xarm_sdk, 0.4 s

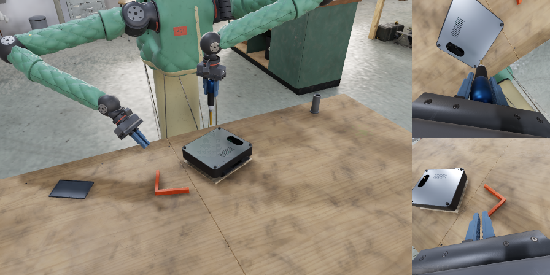R 610 -375 150, 56 47 -68, 64 -77 0, 7. L 551 -60 284, -2 -1 -100, -77 -64 2, 35. Camera 1693 -548 913, -76 31 -57, 39 92 -2
right.set_servo_cartesian([609.6, -374.8, 150.0, -179.6, -47.3, 39.3])
right.set_gripper_position(56)
left.set_servo_cartesian([550.8, -59.6, 284.1, 178.6, 0.2, -50.3])
left.set_gripper_position(268)

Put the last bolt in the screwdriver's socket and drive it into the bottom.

right.set_servo_cartesian([610.5, -374.8, 149.5, -179.6, -47.3, 39.3])
right.set_gripper_position(67)
left.set_servo_cartesian([545.8, -49.3, 260.1, 179.7, 0.3, -50.2])
left.set_gripper_position(0)
